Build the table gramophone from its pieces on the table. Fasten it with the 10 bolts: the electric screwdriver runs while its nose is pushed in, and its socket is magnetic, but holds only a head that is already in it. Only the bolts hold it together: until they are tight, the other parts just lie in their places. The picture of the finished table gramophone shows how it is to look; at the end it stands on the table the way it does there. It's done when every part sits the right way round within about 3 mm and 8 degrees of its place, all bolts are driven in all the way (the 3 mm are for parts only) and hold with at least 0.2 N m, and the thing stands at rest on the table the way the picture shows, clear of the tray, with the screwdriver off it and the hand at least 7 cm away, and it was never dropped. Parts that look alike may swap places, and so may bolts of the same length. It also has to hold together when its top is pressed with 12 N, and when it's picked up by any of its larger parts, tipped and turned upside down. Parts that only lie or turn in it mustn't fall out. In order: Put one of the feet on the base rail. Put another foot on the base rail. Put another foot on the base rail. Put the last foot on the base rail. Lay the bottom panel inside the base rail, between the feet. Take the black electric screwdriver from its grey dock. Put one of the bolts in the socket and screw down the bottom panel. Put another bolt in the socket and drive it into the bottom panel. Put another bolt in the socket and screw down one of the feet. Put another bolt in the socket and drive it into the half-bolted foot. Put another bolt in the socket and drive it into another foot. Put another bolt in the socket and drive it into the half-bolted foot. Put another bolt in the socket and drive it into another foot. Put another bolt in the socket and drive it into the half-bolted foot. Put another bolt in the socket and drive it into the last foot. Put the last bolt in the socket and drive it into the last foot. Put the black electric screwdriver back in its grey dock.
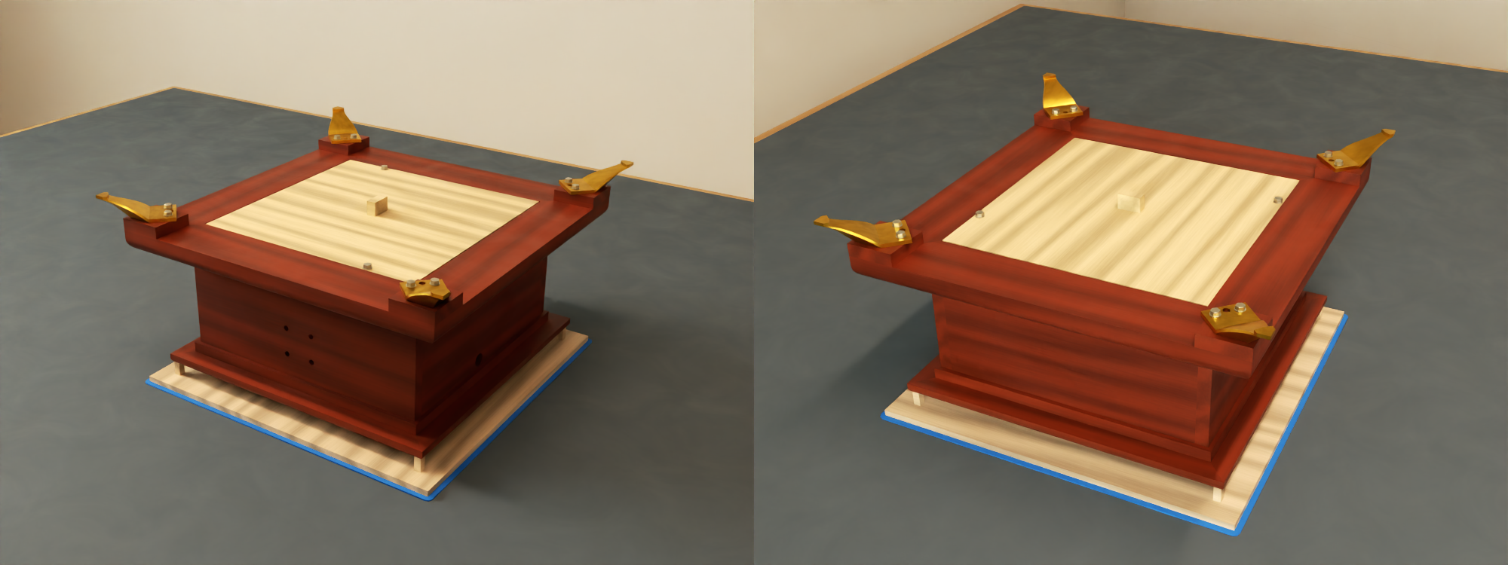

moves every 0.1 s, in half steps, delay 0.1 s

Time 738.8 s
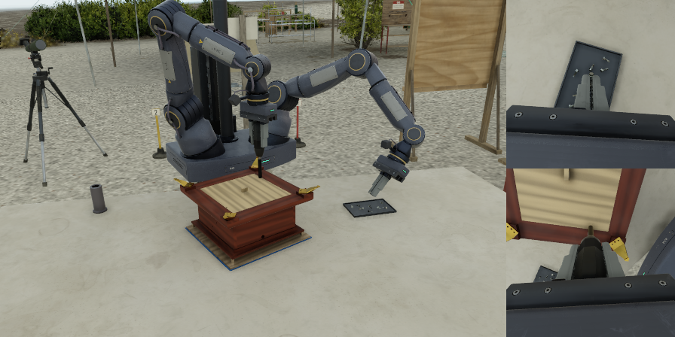C522 R502599556500600500428500570031e437507583 L595649565440576475461500592002e594551625

hold
hold
hold
hold
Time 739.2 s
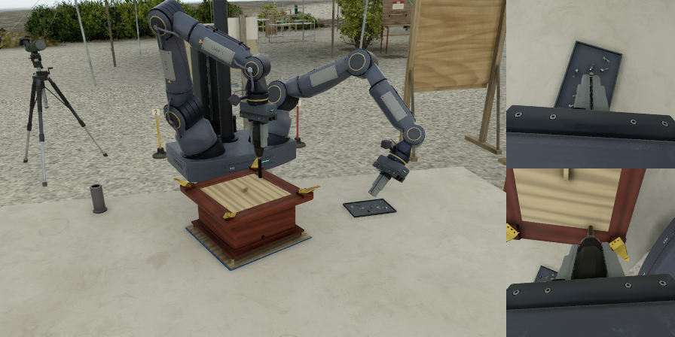C522 R502599556500600500428500570031e437507583 L595649565440576475461500592002e594551625

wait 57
R499506502
R499502502
R499492502
R499480502
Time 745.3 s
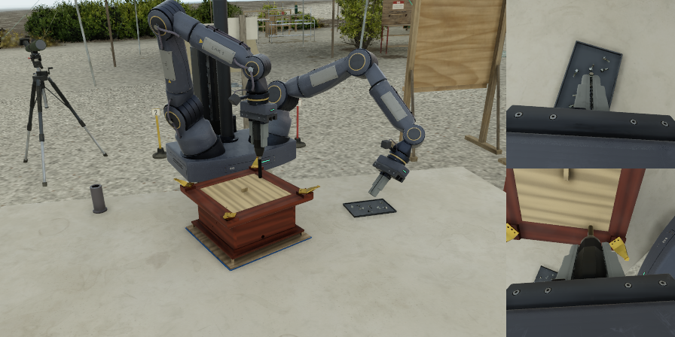C522 R503598556500600500428500570031e437507583 L595649565440576475461500592002e594551625

R508472502500500496500 L499498502
R520468502502500492500
R537482500504500489500
R553500500506500485500
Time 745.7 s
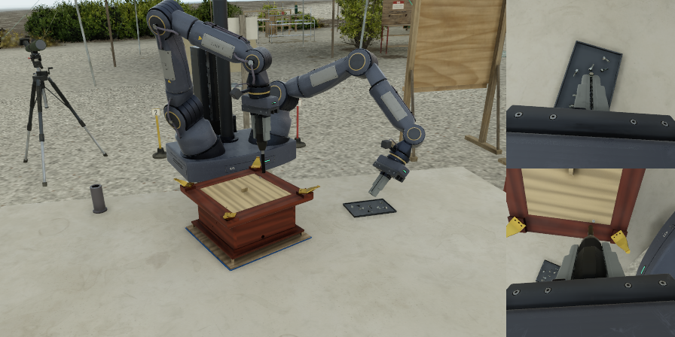C522 R507594556505600502428502570031e437507583 L595649565440576475461500592002e594550625

R563514499508500482500
R572520499508500477500
R572524499508500477500
R570524498508500477500e530522459
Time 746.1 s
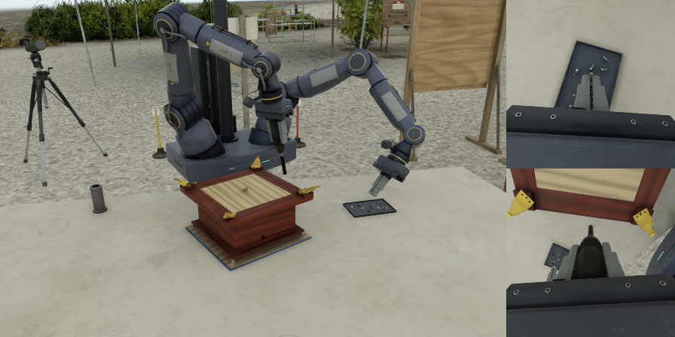C522 R522598555519598508429508570031e444510578 L595649565440576475461500592002e594550625

R573526498508500477500
R575526497509500475500
R574526498508500477500
R574526498508500477500
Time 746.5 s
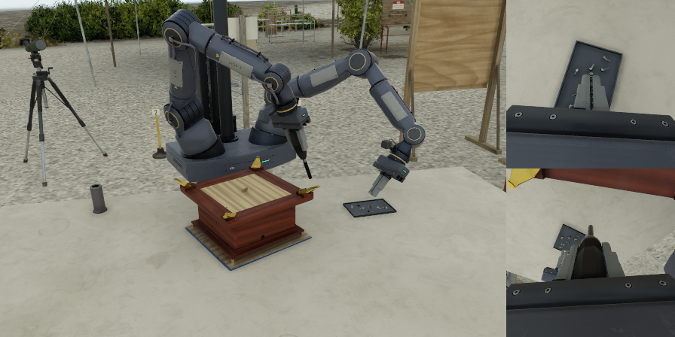C522 R538604554535593514431515571031e451515569 L595649565440576475461500592002e594550625

R576528499508500477500
R577530498509500475500
R574532498508500477500
R575534501508500477500
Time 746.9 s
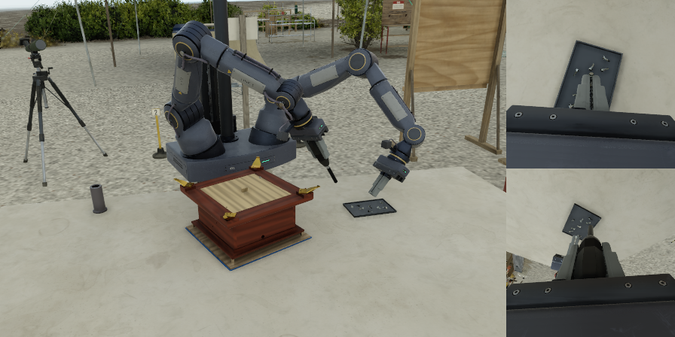C522 R554611554549585520434521572031e459524561 L595649565440576475461500592002e594550625

R571534504507500479500
R566532505508500482500
R550526505506500485500
R534520505503500490500
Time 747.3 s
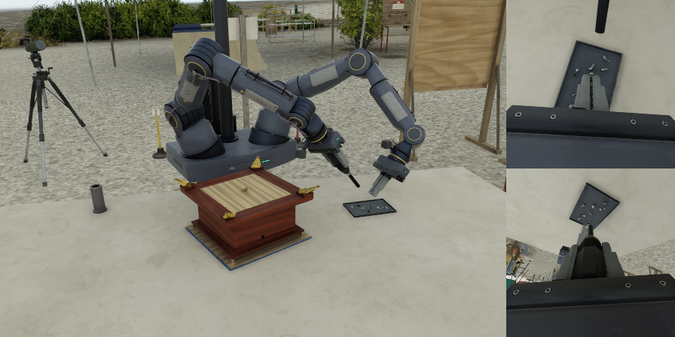C522 R568619555559577524437525573031e467535554 L595649565440576475461500592002e594550625

R519510504501500494500
R508504502
R502500501
hold
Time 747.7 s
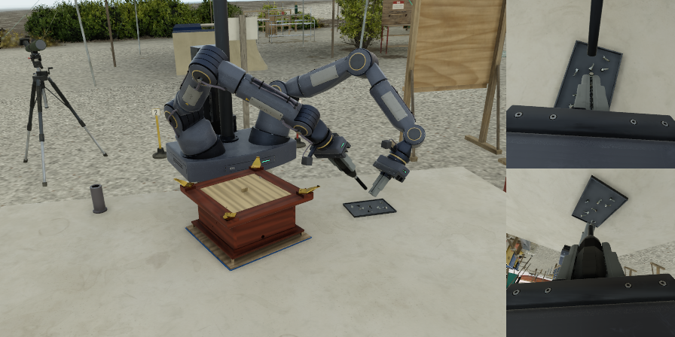C522 R572621555561575525437526573031e469538553 L595649565440576475461500592002e594550625

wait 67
R499498502
R501500503
R506504506
R509508508
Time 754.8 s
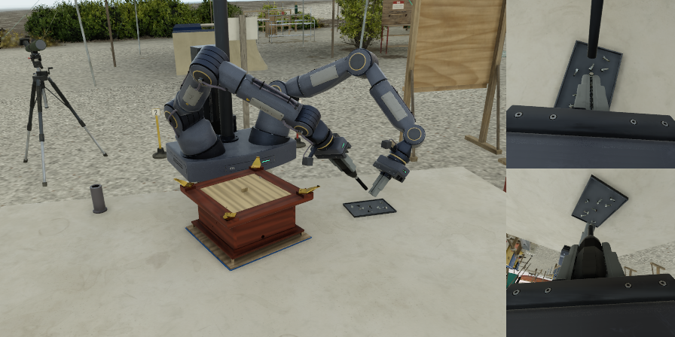C522 R572621555561576525437526573031e470539553 L595649565440576475461500592002e594550625

R508510509
R508508507
R504504505
R502500504 L497496501
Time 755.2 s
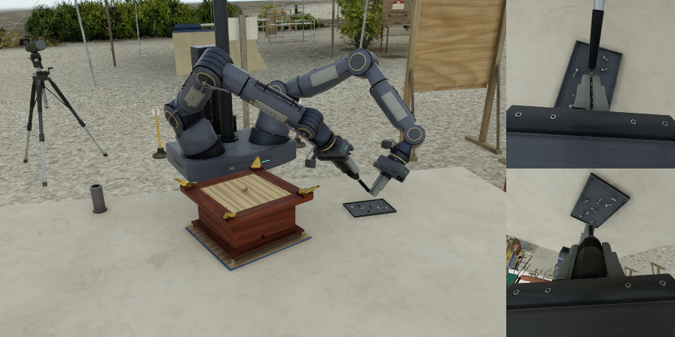C522 R575624557561576525437526573031e473540553 L595649565440576475461500592002e594550625

R501498503
R499498502
R499498502
R499498502
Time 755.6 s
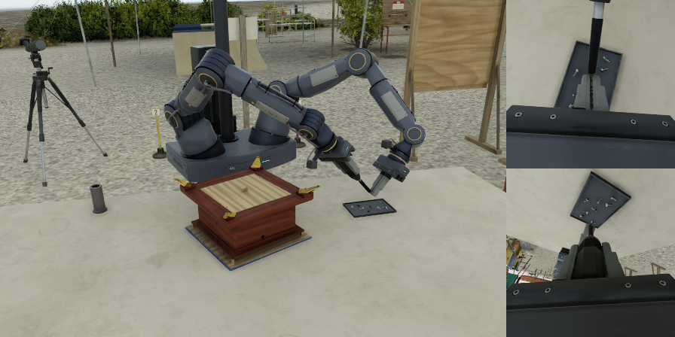C522 R575624557561576525437526573031e473540553 L595649565440576475461500592002e594550625

R499500502
hold
R499498502
hold
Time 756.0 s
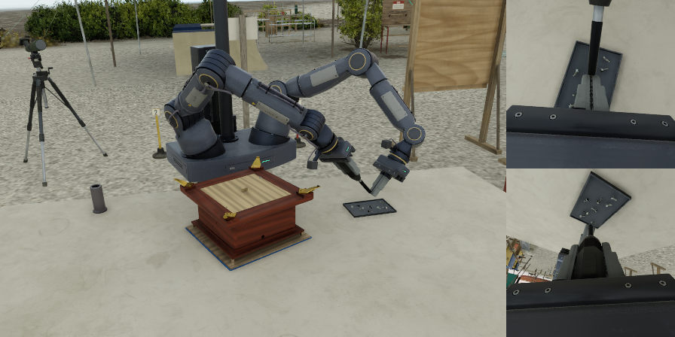C522 R576625557561575525437526573031e473541553 L595649565440576475461500592002e594550625

R499498502508510502500
R498498499518522505500
R498498499534544513500
R497498501548562520500e513492514
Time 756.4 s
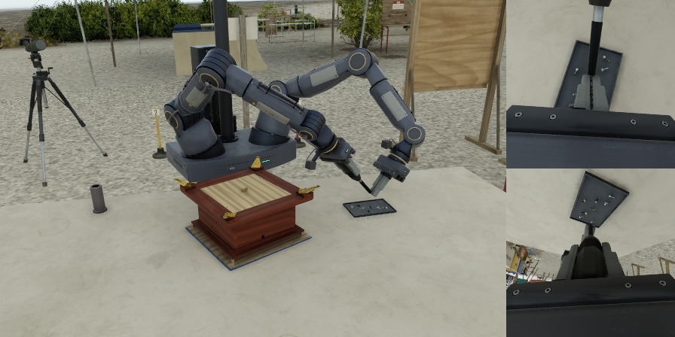C522 R576625557561575525449512585031e474540554 L595649565440576475461500592002e594550625

R496500502558572524500
R496500502560576525500
R498498503555572524500
R500496504551566524500
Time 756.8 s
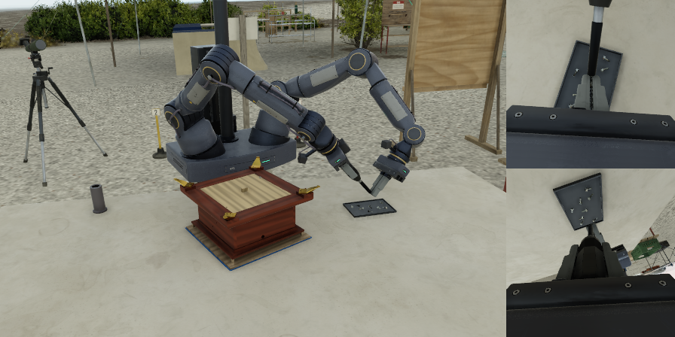C522 R576625558561575525501468595031e477537559 L595649565440576475461499592002e594550625

R501494503537548516500
R499496502521526507500
R498498499493492496500
R498498499468460484500
